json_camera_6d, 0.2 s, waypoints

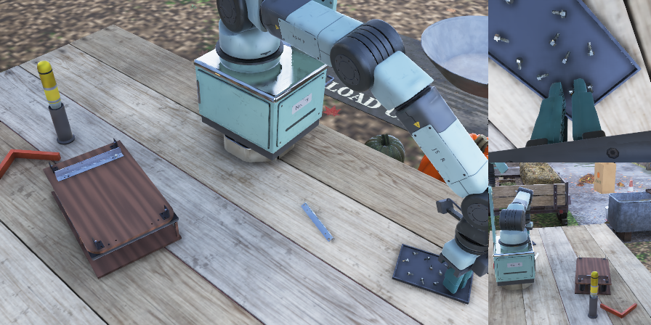R 415 236 1017, 0 75 66, 86 -34 37, 12. Camera 871, -1 -75 -66
{"arm": {"position": [0.415, 0.236, 1.017], "rotation": [-0.503, -0.569, 0.651, 0.864, -0.335, 0.375], "gripper": 0.012}}

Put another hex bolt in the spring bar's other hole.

{"arm": {"position": [0.416, 0.239, 1.021], "rotation": [-0.498, -0.570, 0.653, 0.867, -0.332, 0.371], "gripper": 0.000}}
